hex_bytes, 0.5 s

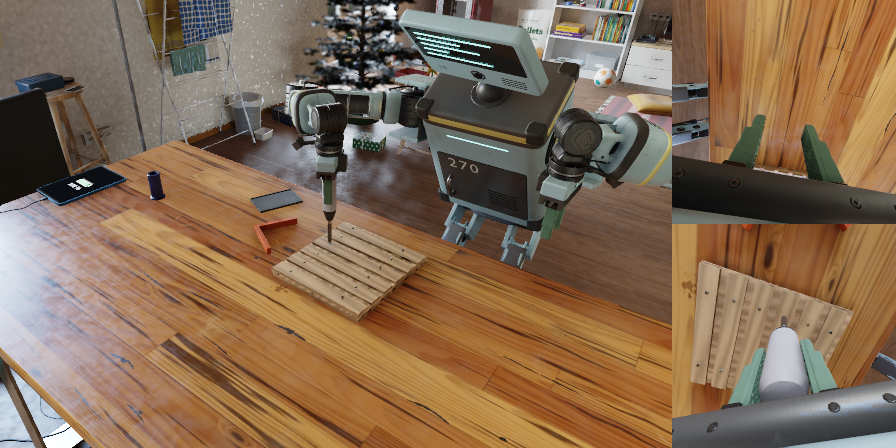R -13 636 1165, 1 100 0, 15 0 99, 37. L 442 551 879, 0 100 1, -63 1 -77, 41. Base. Camera 818, 0 53 85, 100 -1 0

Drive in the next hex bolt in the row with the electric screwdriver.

7FE7FF85F800800800C0D8008008008008008009F6800800800
